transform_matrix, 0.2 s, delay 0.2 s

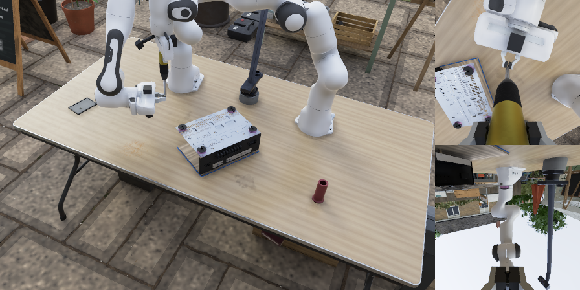R 403 -262 177, -50 87 0, -87 -50 0, 3. L 396 -254 379, 0 0 -100, -71 -71 0, 37. Camera 1611 505 1215, -68 -28 -68, -42 91 5
right matrix: -0.002 -0.866 -0.500 0.403 -0.003 -0.500 0.866 -0.262 -1.000 0.003 -0.001 0.177; gripper: 0.003
left matrix: 0.707 -0.707 0.003 0.396 -0.707 -0.707 -0.001 -0.254 0.002 -0.001 -1.000 0.379; gripper: 0.037

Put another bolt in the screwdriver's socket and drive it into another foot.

right matrix: -0.003 -0.866 -0.500 0.403 -0.001 -0.500 0.866 -0.262 -1.000 0.003 0.001 0.178; gripper: 0.005
left matrix: 0.707 -0.707 -0.001 0.398 -0.707 -0.707 0.003 -0.255 -0.003 -0.002 -1.000 0.378; gripper: 0.000
